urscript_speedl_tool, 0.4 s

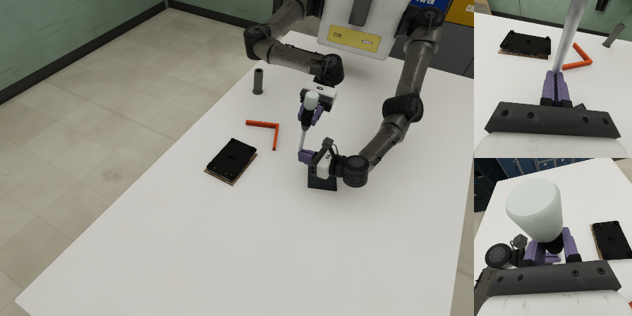R 206 615 713, -46 40 -79, -86 0 51, 31. L 214 771 702, -79 22 57, 58 0 81, 2. Base. Camera 865, 0 74 67, 100 0 0

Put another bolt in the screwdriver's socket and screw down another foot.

speedl(in_tool([-0.001, 0.000, 0.001, 0.00, 0.00, 0.00]), a=5) # right
rq_move(254) # right
speedl(in_tool([-0.001, -0.001, 0.004, -0.01, 0.34, 0.01]), a=5) # left
rq_move(242) # left
set_base([0.000, 0.000, 0.000])
